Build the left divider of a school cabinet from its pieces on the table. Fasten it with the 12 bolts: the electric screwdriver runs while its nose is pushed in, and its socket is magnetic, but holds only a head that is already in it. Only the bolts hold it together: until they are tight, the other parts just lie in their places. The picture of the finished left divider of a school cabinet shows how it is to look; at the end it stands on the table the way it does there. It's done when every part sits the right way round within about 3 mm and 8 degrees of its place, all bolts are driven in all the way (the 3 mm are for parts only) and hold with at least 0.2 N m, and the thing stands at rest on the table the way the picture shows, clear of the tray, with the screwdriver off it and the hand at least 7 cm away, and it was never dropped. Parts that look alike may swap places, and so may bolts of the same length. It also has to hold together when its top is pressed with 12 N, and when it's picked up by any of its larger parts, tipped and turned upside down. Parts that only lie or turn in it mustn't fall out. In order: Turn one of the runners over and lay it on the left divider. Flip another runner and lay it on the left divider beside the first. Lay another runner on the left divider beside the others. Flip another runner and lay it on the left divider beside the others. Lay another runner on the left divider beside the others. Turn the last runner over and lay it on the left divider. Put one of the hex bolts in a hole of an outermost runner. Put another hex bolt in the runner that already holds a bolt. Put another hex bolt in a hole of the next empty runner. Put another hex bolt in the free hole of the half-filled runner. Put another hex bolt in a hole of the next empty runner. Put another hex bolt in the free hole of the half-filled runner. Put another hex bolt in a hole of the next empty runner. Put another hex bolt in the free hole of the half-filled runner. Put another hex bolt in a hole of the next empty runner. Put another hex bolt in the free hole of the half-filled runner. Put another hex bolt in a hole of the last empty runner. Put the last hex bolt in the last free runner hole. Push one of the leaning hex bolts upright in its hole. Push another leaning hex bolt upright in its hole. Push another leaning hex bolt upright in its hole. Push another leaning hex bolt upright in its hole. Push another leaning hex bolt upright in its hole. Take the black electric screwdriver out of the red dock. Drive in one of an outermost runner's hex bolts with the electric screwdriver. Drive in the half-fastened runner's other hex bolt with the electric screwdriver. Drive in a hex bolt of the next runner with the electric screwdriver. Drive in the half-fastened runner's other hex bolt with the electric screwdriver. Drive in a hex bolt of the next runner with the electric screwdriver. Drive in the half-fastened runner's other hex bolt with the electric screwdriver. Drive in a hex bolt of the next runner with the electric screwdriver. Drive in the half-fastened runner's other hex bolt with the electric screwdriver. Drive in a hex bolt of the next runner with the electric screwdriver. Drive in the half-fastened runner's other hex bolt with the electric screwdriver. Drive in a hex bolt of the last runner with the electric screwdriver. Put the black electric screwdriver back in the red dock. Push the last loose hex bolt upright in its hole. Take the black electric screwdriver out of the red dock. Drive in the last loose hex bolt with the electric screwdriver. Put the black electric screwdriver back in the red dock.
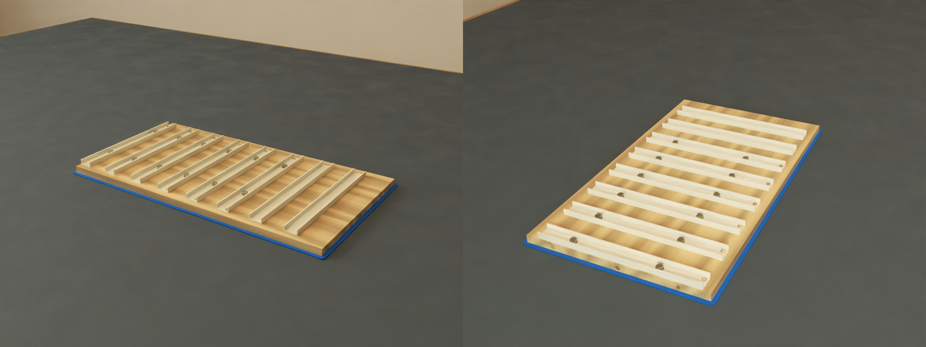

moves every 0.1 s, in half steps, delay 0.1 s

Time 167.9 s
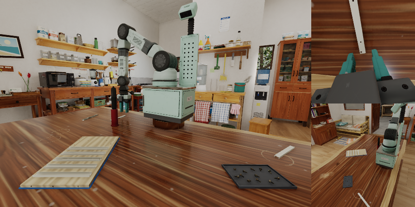C509 R442559510500600500410500544039e450419505

hold
R500502500
hold
hold
hold
hold
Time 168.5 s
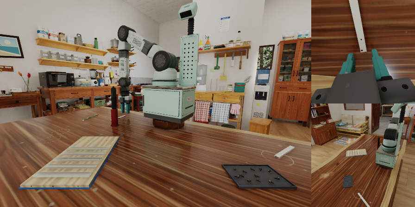C509 R443561511500600500410500544039e450421507

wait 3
R500502500500502500497
R500508500
R500514500
R500516500500500500497
R501516502
R499514503500500500497
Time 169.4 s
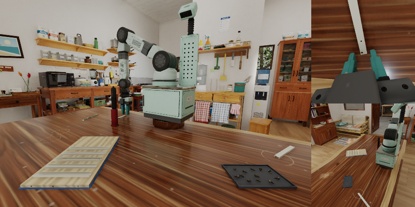C509 R443564511500600500411500545033e448424507

R498512501
R500508500500500500497
R500504500
R500504500
R500502500500500500497
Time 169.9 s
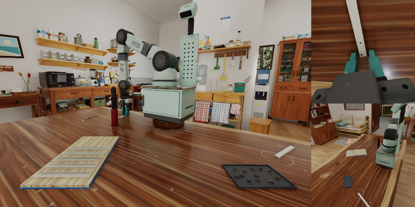C509 R442566512500600500411500545027e447426508

hold
R500500500500500500497
hold
R500500500500500500497
hold
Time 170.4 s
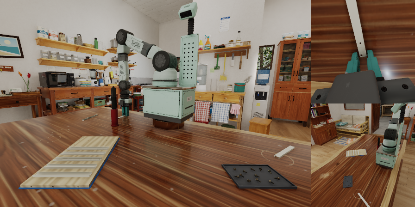C509 R442566512500600500411500545018e447426508

R500500500500500500497
hold
R500500500500500500497
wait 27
R500498500
R499492498
R497484495502498499500
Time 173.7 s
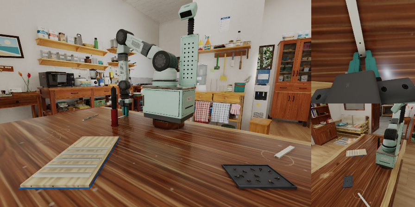C509 R442566512500600500411500545014e447425507

R486470488502494499500
R472456480503490498500
R455446471508484498500
R441442461510480497500
R432442452513476495500
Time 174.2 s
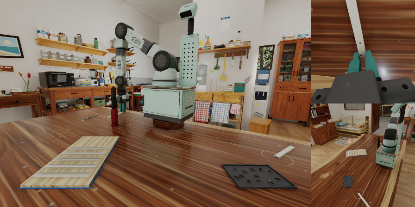C509 R435555506502600504407500536014e447415493

R425444445519472493500
R426450442526472493500
R426456439532472495500e485496343
R429464440536470494500
R430468437540470497500
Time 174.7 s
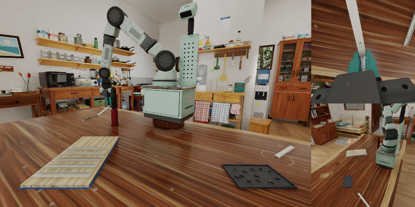C509 R415541491503596527401500512014e444411456

R437472438544472499500
R446474437548474502500
R451472438549474503500
R456468442548476506500
R462466444547478509500
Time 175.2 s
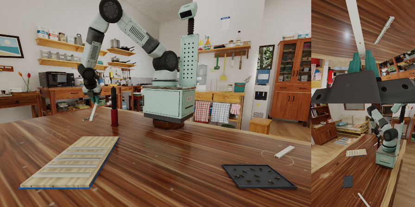C509 R400533474491576564401500486014e450423417

R466468443548478511500e552574380
R469472444549478512500
R471476445550480514500
R473480447550482517500
R472484442548482518500
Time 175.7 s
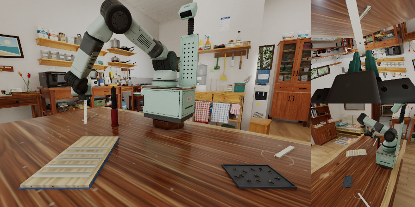C509 R392526461472544586405500469014e461440394

R476492440546482519500
R478502441547482521500
R480512444543484521500
R485516455535488519500
R492516467526492512500
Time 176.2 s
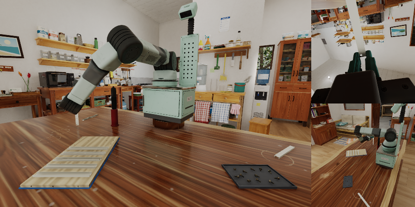C509 R385524445454498589411499454014e472470381

R497514479517494509500
R499512491
R502510496500498500500
R505506490491500493500
R509510480480500486500
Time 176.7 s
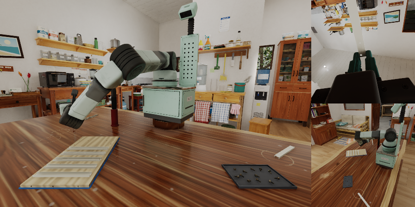C509 R385528439450483585414499450014e473483381

R516514472467500480500
R522516466458500476500
R522518463455500476500
R521524464457500475500
R520528467456500473500
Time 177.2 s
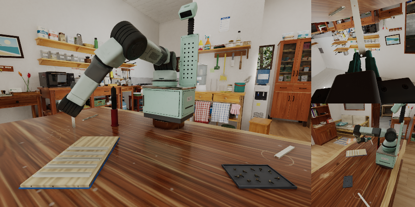C509 R390532430451522584414500449015e474457381

R517530471456502473500
R516536472454502474500
R513542476457500475500
R512544477457500475500
R513546478456500473500
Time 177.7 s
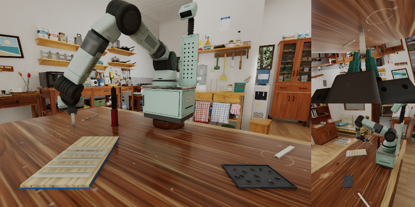C509 R394540423460561568414500449015e468441389

R513548478454500474500
R512550481454500474500
R511550484454502474500
R507550489456502473500
R505548490461500477500
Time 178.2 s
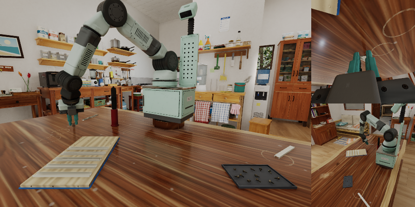C509 R397554417481592533413500450015e447431414

R503544493464500479500
R502538496468500482500
R500530500473500486500
R500524500479500489500
R502518499486500492500
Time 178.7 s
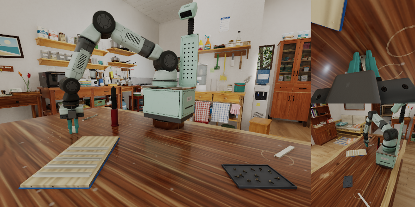C509 R398564416496600507414500450015e435434433

R502508499492500495500
hold
hold
hold
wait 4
R503504501500500500493
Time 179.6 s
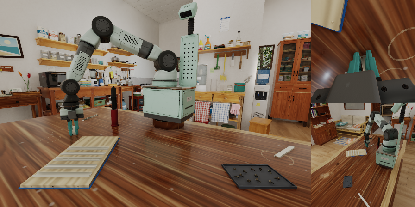C509 R398566416500600500414500450014e432436439

R504498500500498500493
R510490497500496500493
R521476488500488500500
R538468477502480499500
R560468468502470499500
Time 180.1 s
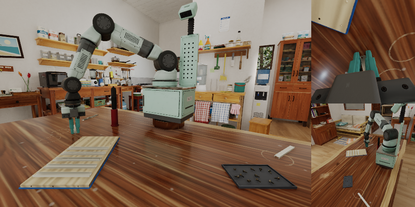C509 R403561413500600500418500442014e434432438

R579470460500458500500
R590478455500452500500
R596484450502450499500
R598490446502448499500
R596494442499448498500
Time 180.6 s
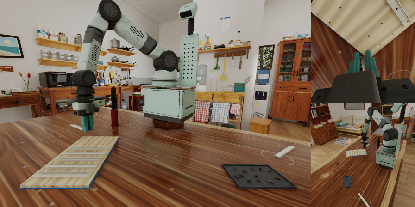C509 R427556400500600501451500413014e445422426

R590498444499450498500
R590504444500450500500
R583514452500454500500
R570520465500462500500
R553522475500472500500
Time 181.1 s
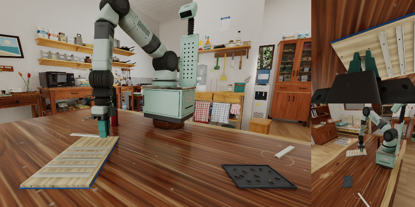C509 R449558387500600500492500400014e456421411

R532522483500484500500
R513518490499492498500
R502512496
hold
hold
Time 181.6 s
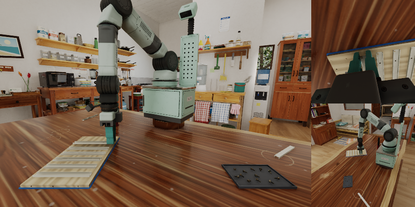C509 R454562385501600500500500400014e458425406

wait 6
R500502500
R498504501
R498504501
R497504499
hold
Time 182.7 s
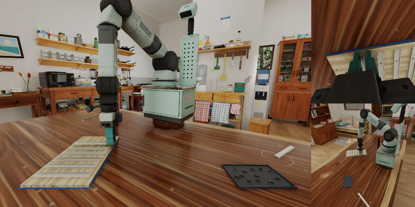C509 R453563385501600500500500400014e458425406

R500502500
R501502502
R501504502
hold
R500502500
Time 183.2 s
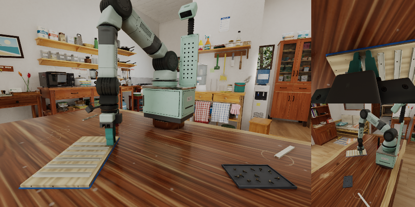C509 R453563385500600500500500400014e458426405

R500504500
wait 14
R500504500500500500515
R500504500500500500513
hold
hold
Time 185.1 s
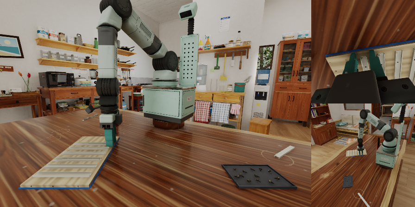C509 R453564385500600500500500400029e458426405

R500498500
R500492500
R498484501
R484474512500508500500
R465466523500516500512
R447466536500524500500
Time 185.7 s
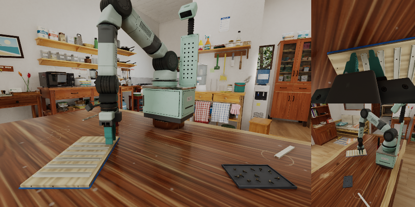C509 R451560387500600500496500400027e456422411

R433468547500530500500
R424472560500536500500
R420476569500540500500e466486572
R420484576500542500500
R421488578500542500500
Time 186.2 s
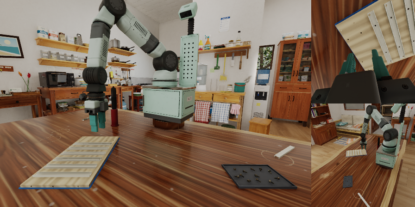C509 R432552402500600500465500406039e446417430

R419488583500542500500
R422490584500542500500
R426494586500544500500
R431496591500544500500
R435496593501542502500
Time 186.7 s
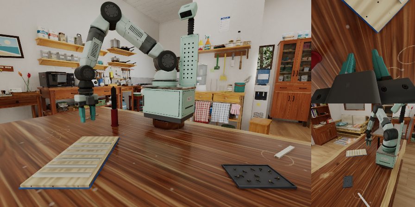C509 R411549425500600499431500428039e439418450

R438498598503544501500
R445500594500544500500
R448500596500544500500
R455500600500542500500
R459504606500542500500
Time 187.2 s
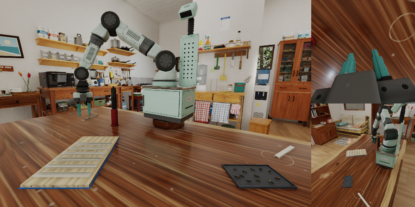C509 R395549451500600500408500462039e436422467

R468510606500542500500
R471512606501544502500
R471516604501542502500
R468518606502540499500
R474526600502536499500
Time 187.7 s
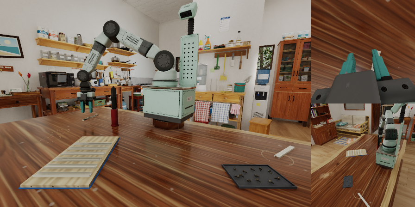C509 R387552477500600500400500497039e435427480

R480530587500532500500
R488528566500524500500
R492524545501516502500
R496520524501510502500
R497514507
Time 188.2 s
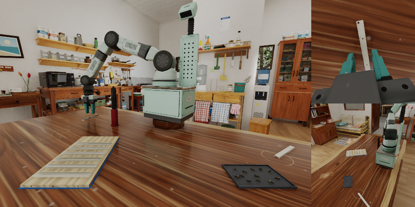C509 R382559498500600500403500525039e432438491

R498506501
hold
hold
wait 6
R500502500500500500488
R500508500
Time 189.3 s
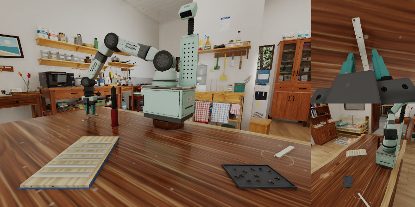C509 R382560499500600500403500525039e432438491

R501514502
R503516501
R503516501
R500514500
R499510498
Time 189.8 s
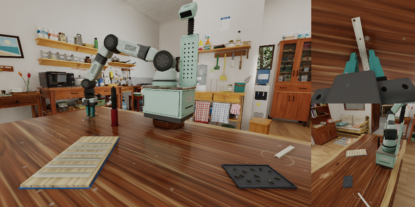C509 R382564499500600500403500525027e431441491

R499508498
R499506498
hold
R500502500
R500502500500500500474
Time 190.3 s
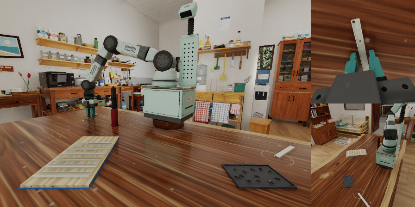C509 R382566499500600500403500525027e431442491

hold
hold
hold
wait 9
R499496498
R498492497
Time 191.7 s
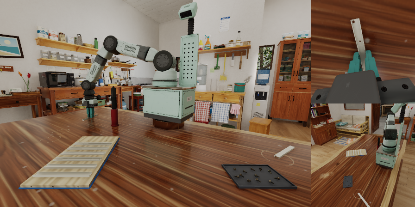C509 R382566498500600500403500525014e431442491

R501484486500504500500
R502474468500510500500
R504466444500516500500
R505464422500522500500
R508468404500528500500
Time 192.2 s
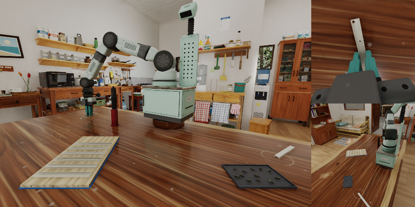C509 R382560489500600500406500534014e431434482

R512478399499532498500
R515482393499532498500
R519486393500534500500
R525490394500534500500
R531494397500534500500
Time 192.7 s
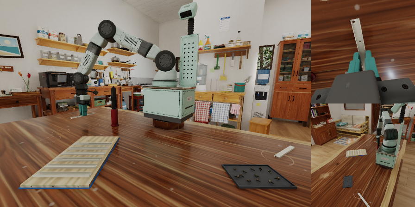C509 R386554461500600500420500560014e433427460

R538494400500534500500
R543494402499536498500
R547496404499536498500
R553498403500534500500
R555500409500534500500
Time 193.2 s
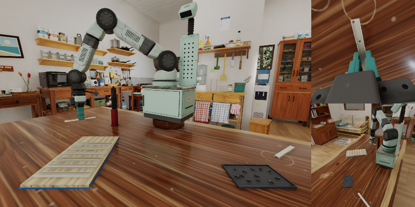C509 R398553435500600500444500583014e439423439

R558498407500534500500e542490414
R561500412500534500500
R568504419500534500500
R576510421499534498500
R577512423500532500500
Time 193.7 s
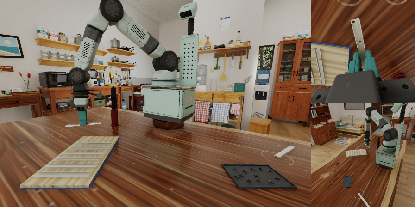C509 R415553411500600500474500596014e451421418

R571516432500530500500
R566522439500526500500
R553526456499520498500
R535528472499514498500
R520524483500508500500
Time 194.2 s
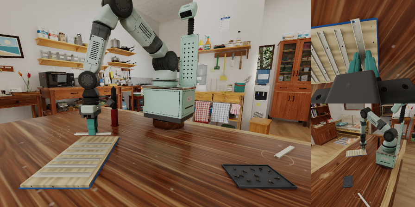C509 R432559395500600500498500600014e459425405

R508516493
R502508499
hold
hold
hold
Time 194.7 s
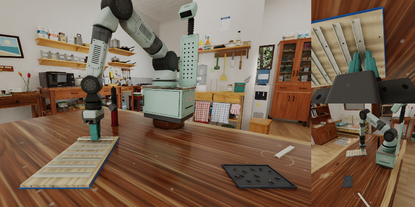C509 R434562394500600500500500600014e459426404

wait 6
R503504501
R504506502
R502506503
hold
R500502500
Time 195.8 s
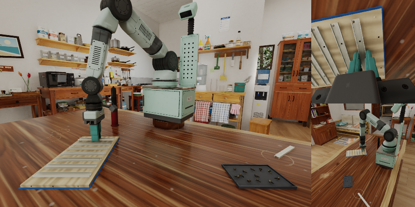C509 R434563395500600500500500600014e458427404

R500502500
R500504500
hold
R500502500
R500504500
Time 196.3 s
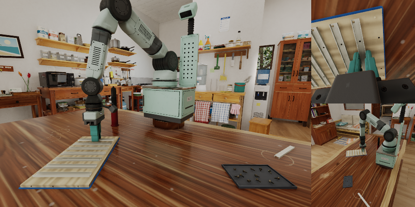C509 R434564394500600500500500600014e458427404

hold
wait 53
R500502500500500500514
R500502500500500500513
hold
hold
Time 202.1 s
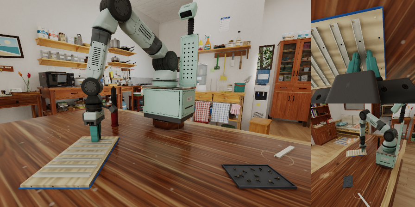C509 R434564394500600500500500600025e458428404

hold
R502494499
R505486497
R520474490500498500500
R541466482500496500512
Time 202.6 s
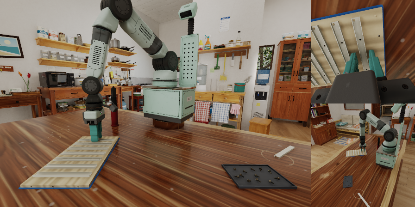C509 R436561393500600500499500600027e460425404

R563464476500494500500
R579466471500494500500
R594468469500494500500
R602470467500492500500
R603474466500492500500
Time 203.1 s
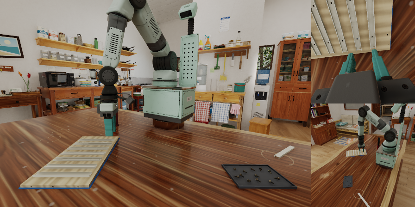C509 R455553387500600500494500600039e473417401

R603478466502492499500
R604480468502492499500
R607480468500490500500
R606482471500490500500
R606486471500492500500
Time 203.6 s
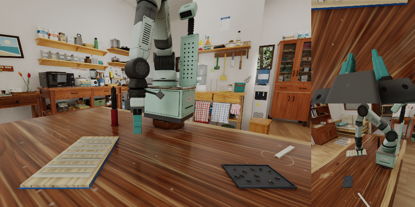C509 R487546377500600500485500599039e503410396

R606490474500492500500
R609492476499492498500
R609490476499492498500
R608490477500490500500
R604490482500490500500
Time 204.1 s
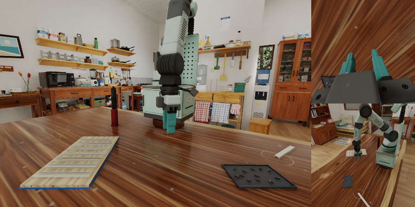C509 R516544371500600500477500597039e528409398

R608492486500492500500
R614494488500492500500
R613496490500492500500
R612496493499490498500
R615494496499490498500
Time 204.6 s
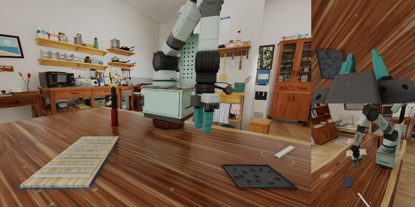C509 R544542368500600500470500595039e547410404

R613496498500492500500
R613498498500492500500
R613498502502490499500
R614498506502490499500
R613502509499492498500
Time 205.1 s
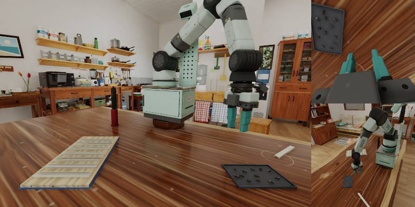C509 R575541368500600501462499592039e566415413

R608506510499492498500
R606508509500492500500e555538533
R608512512500492500500
R610516516500492500500
R604518514499492498500
